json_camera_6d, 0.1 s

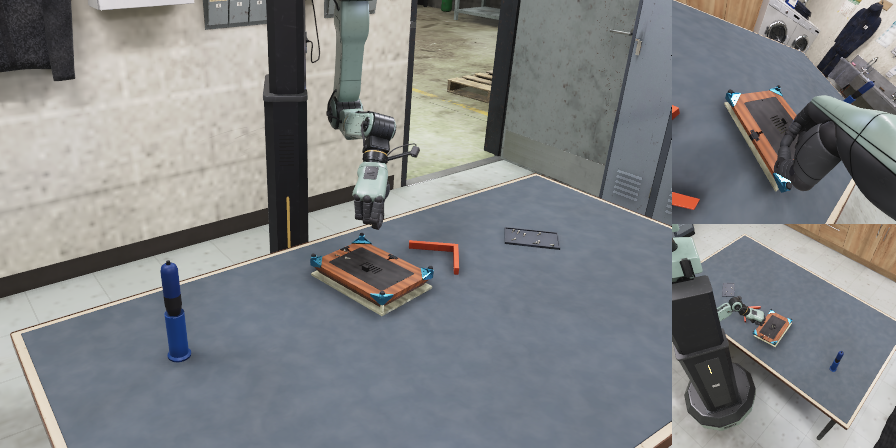R 106 8 1653, 4 92 39, -29 39 -87, 0, tips 23 47 128, 25 63 131, 8 52 84, -14 49 75. Base. Camera 836, 1 -90 -44
{"arm": {"position": [0.106, 0.008, 1.653], "rotation": [0.955, 0.079, -0.285, -0.293, 0.386, -0.875], "gripper": 0.000, "thumb": [0.023, 0.047, 0.128], "index": [0.025, 0.063, 0.131], "middle": [0.008, 0.052, 0.084], "ring": [-0.014, 0.049, 0.075]}, "base": [0.000, 0.000, 0.000]}

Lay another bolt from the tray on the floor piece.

{"arm": {"position": [0.075, 0.019, 1.649], "rotation": [0.902, 0.147, -0.405, -0.430, 0.358, -0.829], "gripper": 0.000, "thumb": [0.022, 0.048, 0.128], "index": [0.025, 0.062, 0.130], "middle": [0.008, 0.052, 0.084], "ring": [-0.014, 0.049, 0.075]}, "base": [0.000, 0.000, 0.000]}
